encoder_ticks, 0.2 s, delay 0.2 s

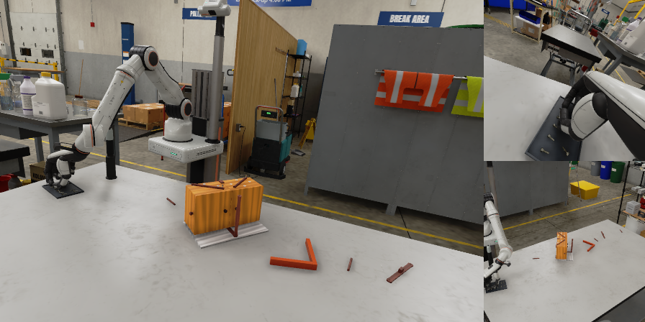R joints -12 43 100 134 -59 -15, 692 -31 3, 25 -7 -97, 7 -99 9, 0, tips 24 56 154, 26 78 156, 9 62 102, -14 57 91, -30 56 82. Torso joints 478. Base. Camera 1132 1136 503, -80 -52 -30, -56 82 10
1909,2535,3183,3570,1371,1881,0,24,56,154,26,78,156,9,62,102,-14,57,91,-30,56,82,478,0,0,2048

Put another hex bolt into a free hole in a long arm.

1909,2520,3186,3579,1364,1870,0,24,57,154,26,77,156,9,62,101,-14,57,91,-30,57,81,478,0,0,2048
